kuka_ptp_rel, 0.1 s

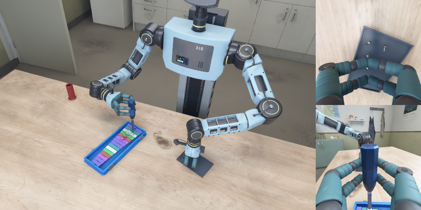R joints -4 25 11 106 112 -84 16, 417 -169 200, 17 98 -5, 99 -17 -1, 21, tips 19 -17 128, 19 20 131, -19 21 131, -19 -17 129. L joints 62 40 -86 100 -115 84 -115, 439 159 13, -1 7 -100, -100 -7 0, 0, tips 19 4 108, 19 -5 108, -19 -6 109, -19 5 108. Torso joints 675. Base. Camera 1144 276 987, -68 -29 -67, -42 91 3

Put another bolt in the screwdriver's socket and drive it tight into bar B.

R: PTP_REL {A1 0.08, A2 -0.13, A3 -0.25, A4 0.15, A5 -0.40, A6 0.68, A7 0.71}
R: GRIP(6.1)
L: PTP_REL {A1 0.19, A2 0.07, A3 0.13, A4 0.27, A5 0.19, A6 0.30, A7 0.10}
